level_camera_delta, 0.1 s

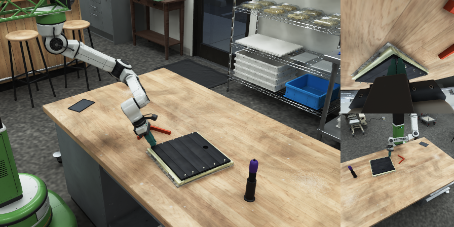R -94 1024 1517, 47 88 -3, 6 0 100, 6. Base. Camera 1077, 0 49 87, 100 1 0

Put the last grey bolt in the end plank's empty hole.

R500501499500500500494 B500500500
